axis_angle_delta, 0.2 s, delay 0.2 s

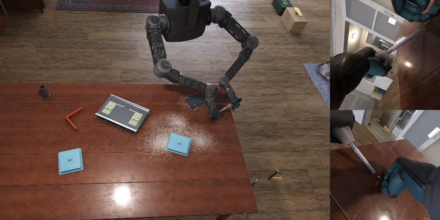R 598 28 -3, 1 0 -100, 100 7 1, 0, tips 17 37 107, 19 56 108, 7 44 74, -10 41 66. L 619 212 28, 57 36 -74, -82 30 -48, 0, tips 36 -63 103, 19 -35 71, 5 -33 71, -9 -30 65. Base. Camera 1391 -763 1419, -53 27 -80, 35 93 8

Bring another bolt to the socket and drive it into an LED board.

right position: 0.1 0.0 -0.3; thumb: 0.0 0.5 0.0; index: 0.1 -0.5 0.0; middle: 0.0 0.0 0.0; ring: 0.0 0.0 0.0
left position: 0.1 -0.5 -0.5; rotation: -0.71 0.65 -0.27 0.3; thumb: -0.1 -0.2 -0.1; index: 0.1 -0.9 -1.4; middle: -0.1 -1.3 -1.3; ring: -0.1 -1.3 -1.3
base: 0.0 0.0 0.0
